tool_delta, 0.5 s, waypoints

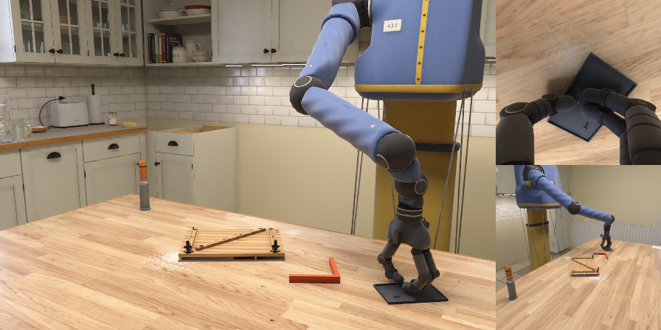R 394 511 1051, 1 100 0, 57 0 -82, 11, tips 0 -18 159, 15 16 160, -15 16 160. Base. Camera 523, 0 19 98, 100 0 0

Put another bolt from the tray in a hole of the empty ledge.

R502502503500500499501t500500500i500500500m500499500 B500500501
